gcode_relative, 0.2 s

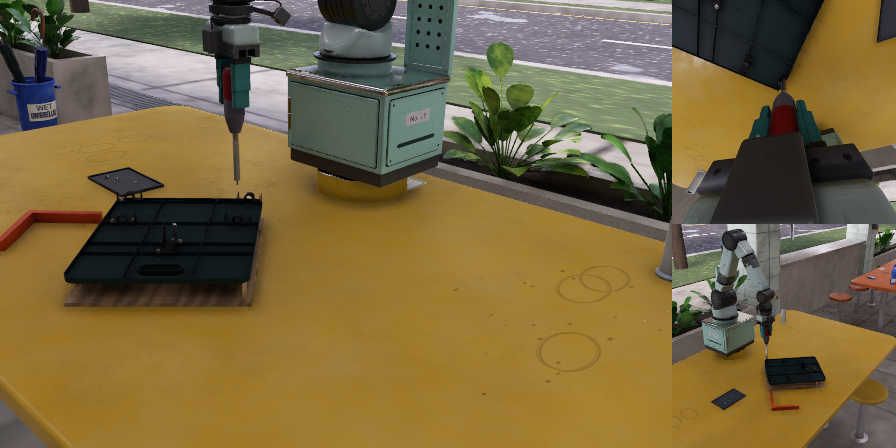R 316 -24 230, 1 1 -100, -18 -98 -1, 35. Camera 1030 854 479, -69 -61 -39, -67 74 2

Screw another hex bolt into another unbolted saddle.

G91 G1 X-0.4 Y2.9 Z-6.0 A0.0 B0.0 C0.0 S25.4
